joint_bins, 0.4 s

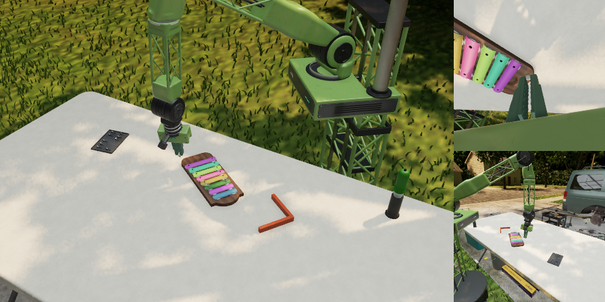R joints -15 56 123 -32 14 -21, 660 131 65, -13 -17 -98, 93 -37 -6, 7. Torso joints 791. Base. Camera 732 1566 1123, -14 -80 -59, -99 17 1

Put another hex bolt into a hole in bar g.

124 126 150 107 87 102 0 128 128 128 128
